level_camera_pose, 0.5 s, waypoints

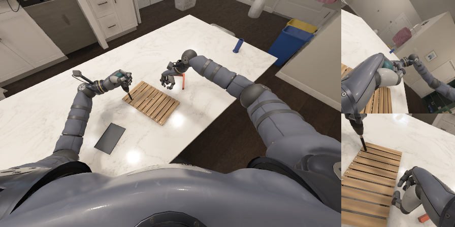R -25 533 450, -13 92 -38, -71 18 68, 4, tips 18 33 107, 18 61 108, 7 44 74, -10 41 66, -21 39 60. L -175 396 379, 95 -3 -32, -31 8 -95, 0, tips 36 -65 102, 20 -37 69, 5 -36 69, -9 -31 65, -21 -29 63. Base. Camera 598, 0 89 46, 100 0 0
R494633362487592462429518568004t500500500i500500500m500500500r500500500l500500500 L456599345595497468469508405000t500500500i500500500m500500500r500500500l500500500 B500500500

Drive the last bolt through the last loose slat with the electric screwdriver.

Ri501500500 L447596346595497468469508405000t498494497i502492484m499491486r499489489l500488484
